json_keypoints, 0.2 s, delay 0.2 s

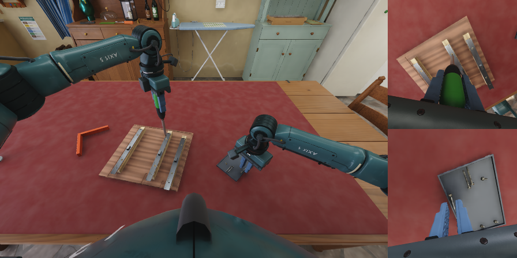R 409 -194 32, 1 0 -100, 80 60 1, 14. L 549 121 213, -1 -1 -100, -81 -59 1, 31. Base. Head 0 45. Camera 111 0 533, 71 0 -71, 0 -100 0
{"right": {"points": [407.8, -193.1, 152.4, 396.0, -203.7, 32.2, 422.9, -183.4, 32.5]}, "left": {"points": [550.0, 122.1, 332.6, 528.5, 106.2, 212.9, 569.2, 136.2, 212.3]}, "base": [0.0, 0.0, 0.000], "head": [0.000, 0.784]}

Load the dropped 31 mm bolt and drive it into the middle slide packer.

{"right": {"points": [407.9, -192.8, 152.7, 396.2, -203.4, 32.6, 423.0, -183.1, 32.9]}, "left": {"points": [550.0, 122.8, 329.3, 540.9, 116.0, 209.5, 557.1, 127.9, 209.2]}, "head": [0.003, 0.784]}
